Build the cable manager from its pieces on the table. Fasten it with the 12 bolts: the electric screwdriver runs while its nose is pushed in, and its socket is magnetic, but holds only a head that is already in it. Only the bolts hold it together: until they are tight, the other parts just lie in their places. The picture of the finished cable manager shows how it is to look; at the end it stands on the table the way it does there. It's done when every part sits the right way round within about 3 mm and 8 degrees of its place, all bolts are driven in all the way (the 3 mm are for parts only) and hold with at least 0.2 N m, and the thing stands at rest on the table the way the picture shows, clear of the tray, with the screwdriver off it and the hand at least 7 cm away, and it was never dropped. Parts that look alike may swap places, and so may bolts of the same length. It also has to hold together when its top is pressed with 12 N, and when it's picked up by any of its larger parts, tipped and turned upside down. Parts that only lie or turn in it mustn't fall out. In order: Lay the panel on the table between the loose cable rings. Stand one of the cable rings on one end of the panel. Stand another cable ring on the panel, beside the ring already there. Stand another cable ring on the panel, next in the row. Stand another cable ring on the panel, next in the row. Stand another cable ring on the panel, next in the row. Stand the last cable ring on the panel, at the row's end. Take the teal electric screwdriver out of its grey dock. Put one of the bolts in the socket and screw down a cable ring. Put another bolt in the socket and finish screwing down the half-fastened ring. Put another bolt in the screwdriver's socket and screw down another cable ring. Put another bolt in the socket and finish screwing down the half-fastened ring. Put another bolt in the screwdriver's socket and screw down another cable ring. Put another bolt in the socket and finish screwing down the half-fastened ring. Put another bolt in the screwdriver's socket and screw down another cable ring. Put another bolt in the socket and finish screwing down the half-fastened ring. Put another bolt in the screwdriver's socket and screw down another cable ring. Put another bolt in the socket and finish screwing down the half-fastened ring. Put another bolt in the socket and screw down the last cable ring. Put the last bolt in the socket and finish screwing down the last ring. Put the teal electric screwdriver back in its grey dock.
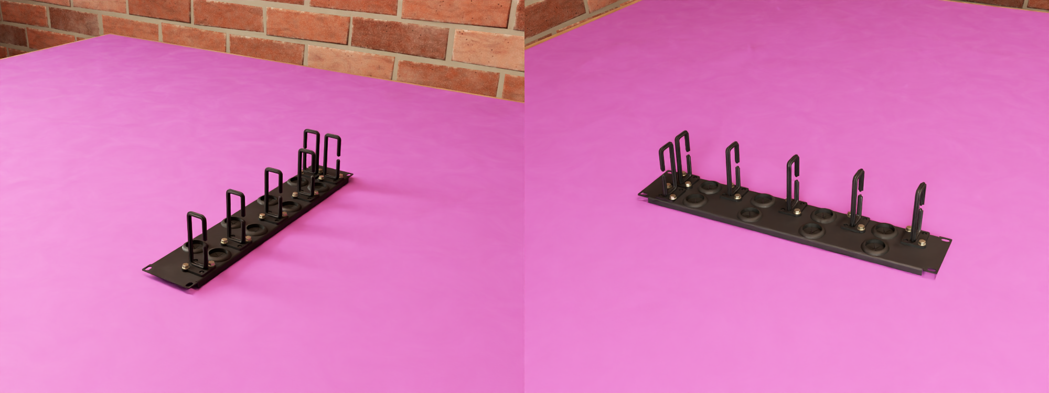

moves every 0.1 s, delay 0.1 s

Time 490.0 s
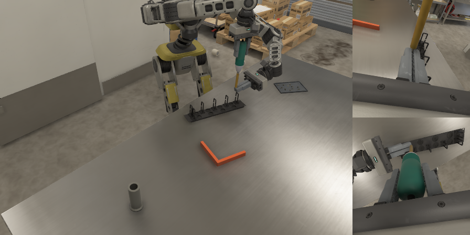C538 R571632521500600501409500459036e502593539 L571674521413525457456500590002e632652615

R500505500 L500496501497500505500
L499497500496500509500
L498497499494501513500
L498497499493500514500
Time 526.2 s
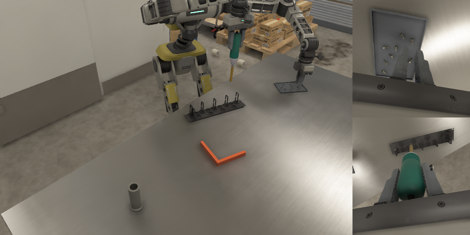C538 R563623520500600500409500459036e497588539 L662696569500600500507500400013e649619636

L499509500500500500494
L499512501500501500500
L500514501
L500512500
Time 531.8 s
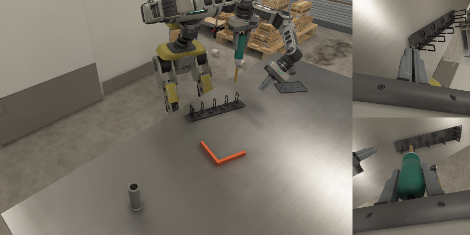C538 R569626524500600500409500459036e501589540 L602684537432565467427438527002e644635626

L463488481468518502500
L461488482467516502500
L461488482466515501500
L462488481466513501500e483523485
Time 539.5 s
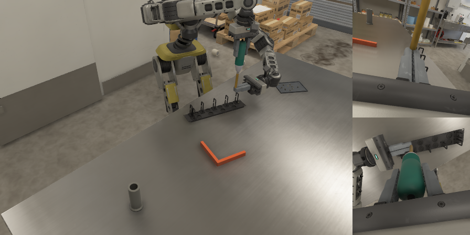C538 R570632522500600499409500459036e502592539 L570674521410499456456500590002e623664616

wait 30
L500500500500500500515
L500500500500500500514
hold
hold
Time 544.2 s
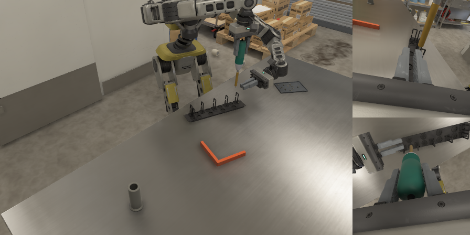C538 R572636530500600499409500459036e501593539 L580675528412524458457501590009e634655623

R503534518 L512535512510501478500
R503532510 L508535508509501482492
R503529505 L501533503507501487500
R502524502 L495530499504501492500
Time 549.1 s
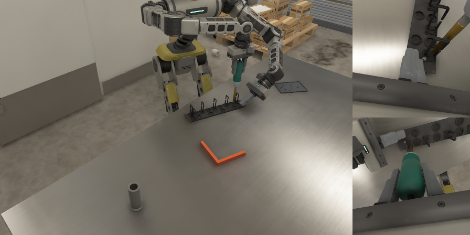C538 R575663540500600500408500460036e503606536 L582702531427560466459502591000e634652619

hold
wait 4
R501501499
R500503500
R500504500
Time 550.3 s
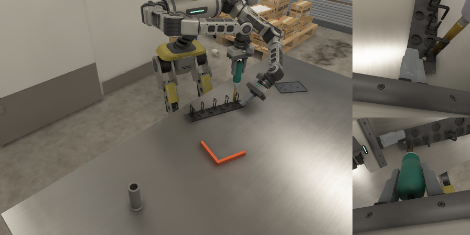C538 R575664540501600500408501460036e502606536 L582702531427560466459502591000e634652619

R500506500
hold
hold
hold
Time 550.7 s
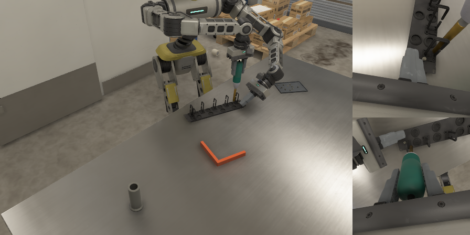C538 R575664540501600500408501460036e502606536 L582702531427560466459502591000e634652619

hold
hold
R500506499
hold
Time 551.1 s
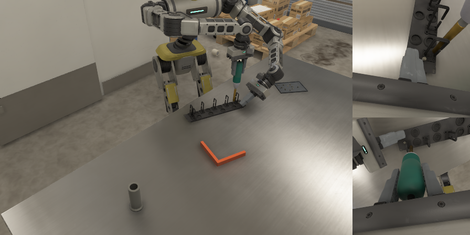C538 R575664540501600500408501460036e502606536 L582702531427560466459502591000e634652619

hold
hold
hold
hold
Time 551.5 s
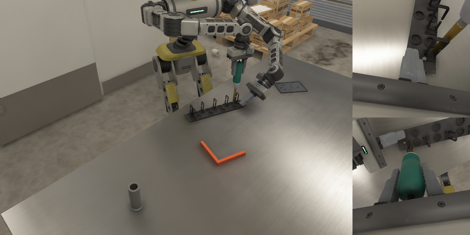C538 R575664540501600500408501460036e502607536 L582702531427560466459502591000e634652619

hold
hold
hold
hold
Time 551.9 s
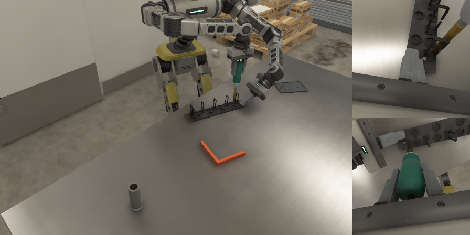C538 R575664540501600500408501460036e502607536 L582702531427560466459502591000e634652619

hold
hold
hold
hold
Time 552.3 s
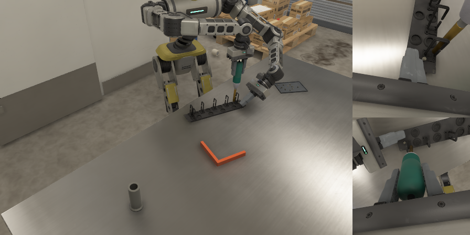C538 R575664540501600500408501460036e502607536 L582702531427560466459502591000e634652619

hold
hold
hold
hold
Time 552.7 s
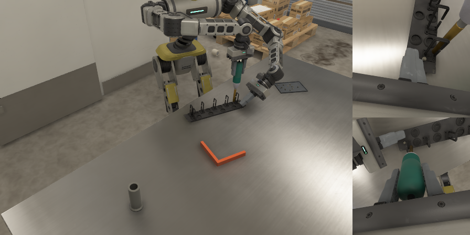C538 R575664540501600500408501460036e502607536 L582702531427560466459502591000e634652619

hold
hold
hold
hold
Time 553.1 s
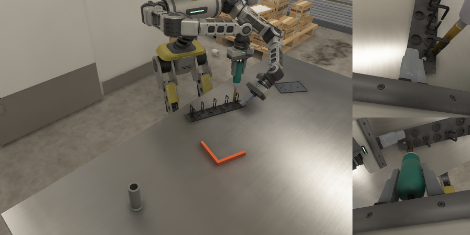C538 R575664540501600500408501460036e502607536 L582702531427560466459502591000e634652619

hold
hold
hold
hold
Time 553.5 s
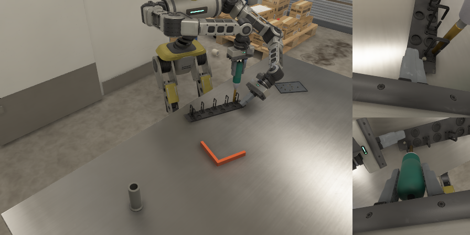C538 R575664540501600500408501460036e502607536 L582702531427560466459502591000e634652619

hold
hold
hold
hold
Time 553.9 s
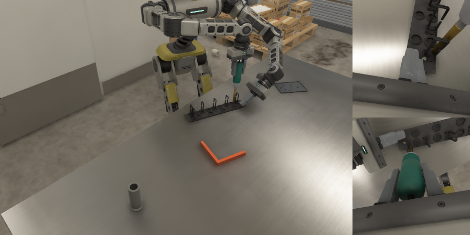C538 R575664540501600500409501460036e502607536 L582702531427560466459502591000e634652619

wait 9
R500502500
R500500500
R500499500
R500499499
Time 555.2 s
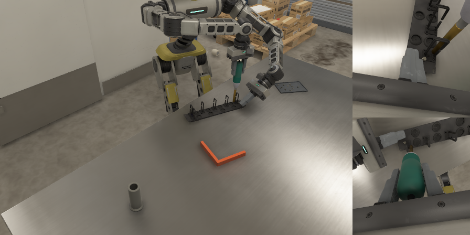C538 R575664540501600500408501460036e502606536 L582702531427560466459502591000e634652619

R501498499
hold
hold
hold
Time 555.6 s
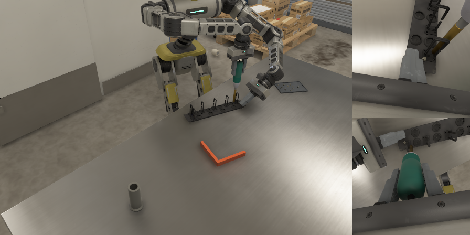C538 R575664540501600500408501460036e503606536 L582702531427560466459501591000e634652619

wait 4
R500498500
R500497500
R499495499
R499493499 L500512504
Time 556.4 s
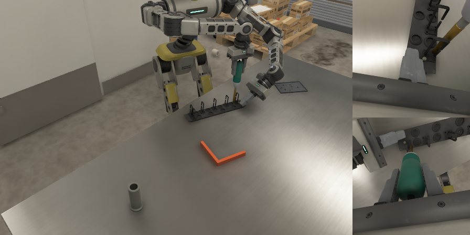C538 R575663540501600500408501460036e503606536 L582702531427560466459501591000e634652619

R499491498 L499511504
R499485497 L499510504
R498477497 L500507503
R498469496 L500500503
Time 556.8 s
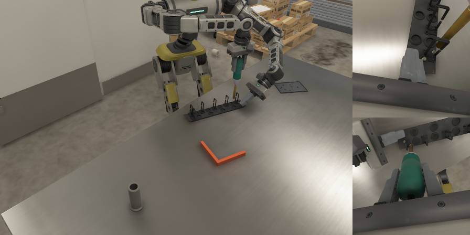C538 R574658539500600500408501460036e502604536 L582702531427560466459501591000e634652619

R497463493 L502491504
R494461487 L508480505502500500500e510485504
R490461481 L516475507505497500500
R486463476 L524482511512491501500
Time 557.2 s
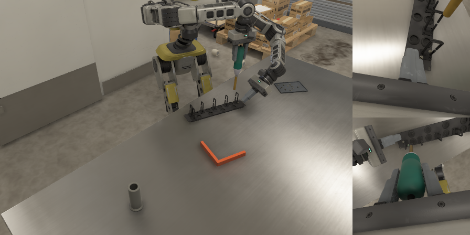C538 R572642535500600500408501460036e501597537 L585696533428562468458499591000e636649620

R484464474 L529491513520484502500
R484466473 L530498514526477502500
R485470476 L530501515530473502514
R488477483 L531502515530470502507
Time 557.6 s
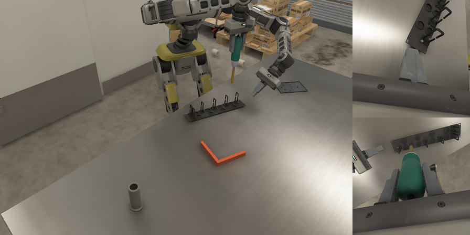C538 R565627523500600501408501460036e497591538 L597693539435570470436471571000e642641625

R493485491499499500500 L531502515529469502500
R497493496 L531502515528468501500
L532503515528467500504
L532504516526466500500
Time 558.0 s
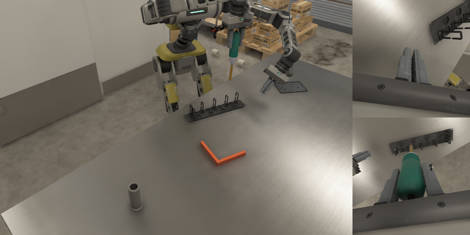C538 R563621520500600500409500459036e496588539 L611694545447581475415449516004e645634629

L531503516524465500500
L530502517523464499500
L531502517522463498503
L531502517521463497500
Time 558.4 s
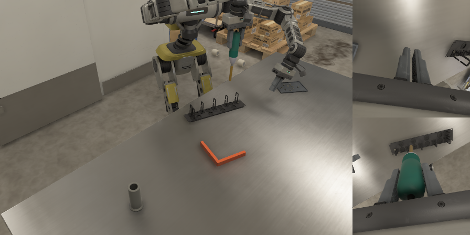C538 R563622519500600500409500459036e496588539 L625695553459589481424455453008e647629633

L532501516519462497500e503488506
L533501517517461496500
L532500517516461496503
L531500516515460495500
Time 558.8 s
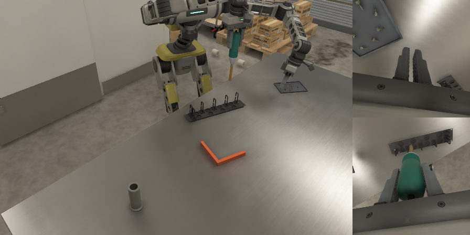C538 R562622519500600500409500459036e496588539 L639695560473595487464478409011e648625636

L531501515513460494500
L531501515512460493500
L531502516510459493500
L530502516508459493500
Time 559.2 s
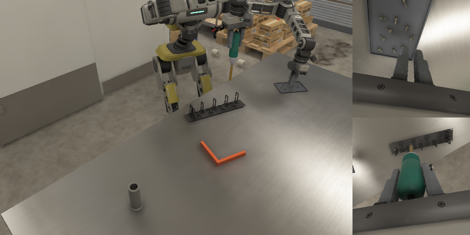C538 R563622519500600500409500459036e496588539 L653696567488599494522497403011e649623639

L527501515507464493506
L521501511505473494500
L514501507502483496500
L506501503501492498497
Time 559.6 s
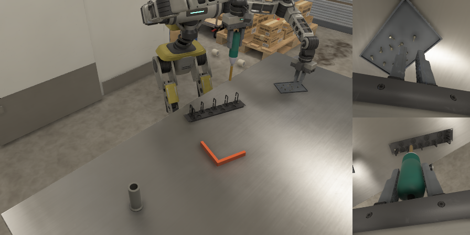C538 R563622519500600500409500459036e496588539 L663696572499600499565500424017e649622641

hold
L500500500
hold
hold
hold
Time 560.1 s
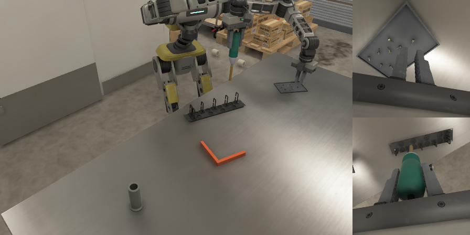C538 R563622519500600500409500459036e496588539 L664696573500600500568500427014e649622641

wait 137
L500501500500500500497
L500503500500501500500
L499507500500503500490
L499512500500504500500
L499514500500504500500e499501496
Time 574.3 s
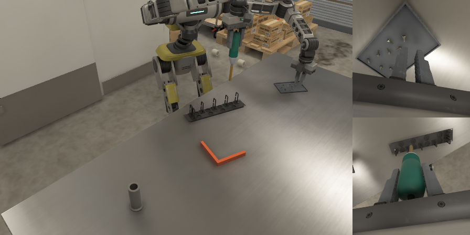C538 R563622519500600500409500459036e496588539 L664699573500600500566500425013e649622640

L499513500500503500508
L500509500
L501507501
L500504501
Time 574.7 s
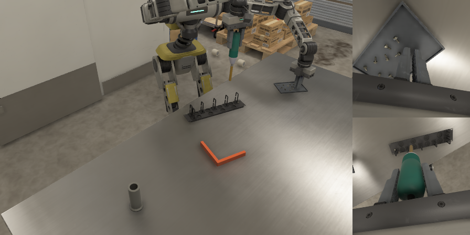C538 R563622519500600500409500459036e496588539 L664704573499600500563500423006e649623639

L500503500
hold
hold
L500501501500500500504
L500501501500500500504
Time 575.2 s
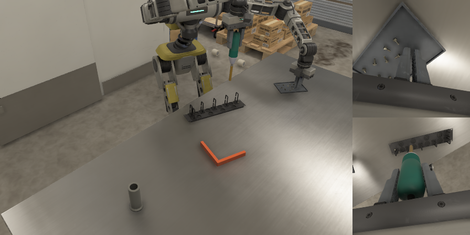C538 R562622519500600500409500459036e496588539 L664705573500600500563500423006e649624638

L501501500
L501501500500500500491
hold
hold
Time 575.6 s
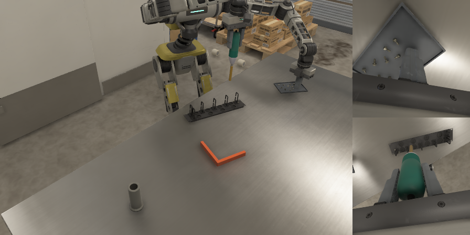C538 R562622519500600500409500459036e496588539 L664705573500600500563500423000e649624639

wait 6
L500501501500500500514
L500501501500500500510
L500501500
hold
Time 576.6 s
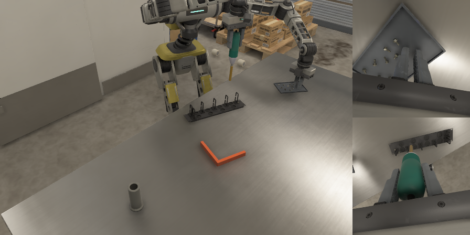C538 R562622519500600500409500459036e496588539 L664705573500600500563500423010e649624639

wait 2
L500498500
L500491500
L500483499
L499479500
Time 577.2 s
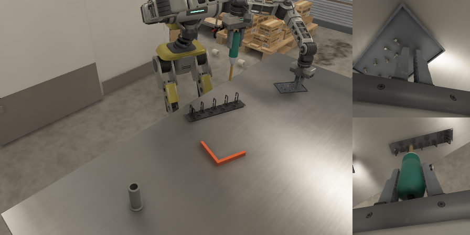C538 R563622519500600500409500459036e496588539 L664703573500600500563500422010e649623639

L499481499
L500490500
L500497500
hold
